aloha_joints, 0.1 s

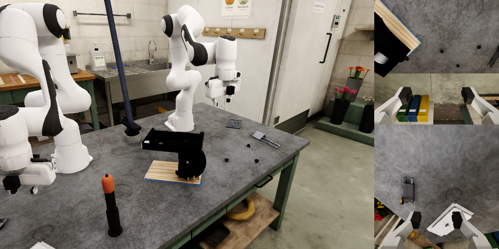R joints -24 -10 -14 164 -17 28 11, 342 -572 143, -7 -6 -100, 56 83 -9, 49. L joints 0 -17 16 137 6 59 12, 490 229 328, 0 0 -100, 0 100 0, 80. Camera 1133 -550 649, -69 60 -41, 65 76 2
[-0.003, -0.301, 0.283, 2.396, 0.097, 1.036, 0.218, 1.00, -0.418, -0.183, -0.241, 2.861, -0.288, 0.483, 0.199, 0.61]

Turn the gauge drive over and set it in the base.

[-0.003, -0.301, 0.283, 2.395, 0.096, 1.038, 0.219, 1.00, -0.493, -0.070, -0.293, 2.830, -0.345, 0.385, 0.210, 0.61]
